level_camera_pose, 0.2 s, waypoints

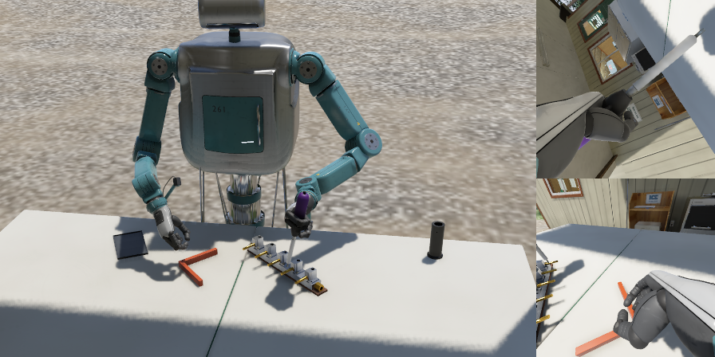R -260 1004 1645, 64 76 9, -10 19 -98, 2, tips 18 35 107, 18 59 108, 7 43 74. L 97 868 1472, 45 12 -89, 85 25 47, 0, tips 35 -64 103, 20 -37 68, 5 -37 67. Base. Camera 1841, -1 43 90, 100 2 0
R435751661564576509490519402002t500500500i500500500m500500500 L524717618545512411585525547000t500500500i500500500m500500500 B500500500

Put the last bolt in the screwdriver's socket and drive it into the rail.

L532715614546503411588516546000t499498499i501492489m501490489
